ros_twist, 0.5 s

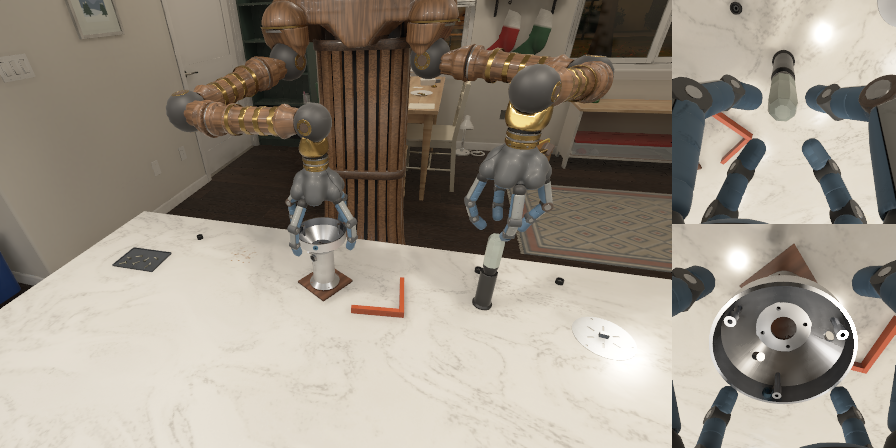R 646 -15 934, 0 -1 -100, 44 90 -1, 160, tips 0 -90 179, 89 0 179, 0 89 179, -89 0 179. L 666 403 1004, 0 0 -100, 0 100 0, 61, tips 0 40 179, 40 0 179, 0 -40 179, -40 0 179. Base. Camera 1384 189 1434, -83 -18 -53, -19 98 -5

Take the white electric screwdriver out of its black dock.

right_twist: {linear: {x: -0.001, y: -0.002, z: 0.113}, angular: {x: 0.00, y: 0.00, z: 0.00}}
right_gripper: {position: 0.160}
right_thumb: {thumb_x: 0.000, thumb_y: 0.000, thumb_z: 0.000}
right_index: {index_x: 0.000, index_y: 0.000, index_z: 0.000}
right_middle: {middle_x: 0.000, middle_y: 0.000, middle_z: 0.000}
right_ring: {ring_x: 0.000, ring_y: 0.000, ring_z: 0.000}
left_twist: {linear: {x: 0.000, y: 0.000, z: 0.000}, angular: {x: 0.00, y: 0.00, z: 0.00}}
left_gripper: {position: 0.061}
left_thumb: {thumb_x: 0.000, thumb_y: 0.000, thumb_z: 0.000}
left_index: {index_x: 0.000, index_y: 0.000, index_z: 0.000}
left_middle: {middle_x: 0.000, middle_y: 0.000, middle_z: 0.000}
left_ring: {ring_x: 0.000, ring_y: 0.000, ring_z: 0.000}
cmd_vel: {linear: {x: 0.000, y: 0.000}, angular: {z: 0.000}}
